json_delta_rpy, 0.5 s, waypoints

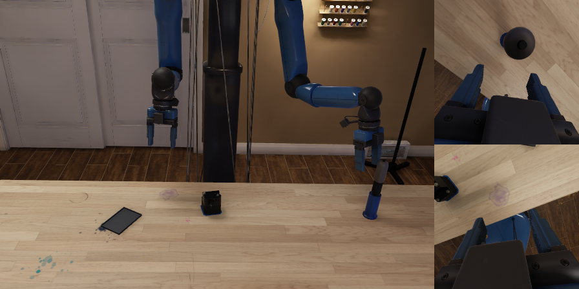R 383 -223 196, 21 -4 -98, -21 -98 -1, 70. L 476 473 178, 20 11 -97, 53 -85 2, 70. Base. Camera 1633 -74 877, -88 3 -48, 2 100 3

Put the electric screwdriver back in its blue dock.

{"right": {"position": {"x": 0.2, "y": 0.0, "z": 0.0}}, "left": {"position": {"x": -8.2, "y": -4.4, "z": 2.9}, "rotation": {"roll": -0.1, "pitch": 0.2, "yaw": 0.0}}}
